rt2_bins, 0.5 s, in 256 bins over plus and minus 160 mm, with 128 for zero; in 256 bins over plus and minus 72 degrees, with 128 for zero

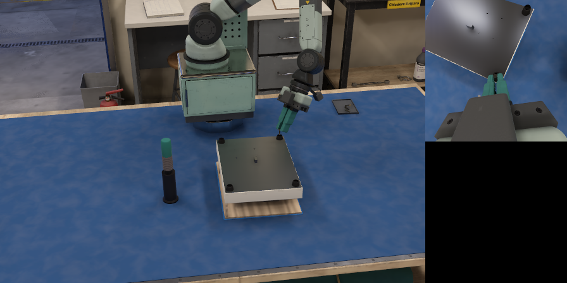R 306 177 128, 28 -43 -86, -85 -52 -1, 8. Camera 1823 -196 1024, -85 8 -52, 11 99 -3

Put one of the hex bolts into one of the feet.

0 129 128 124 126 131 128 236
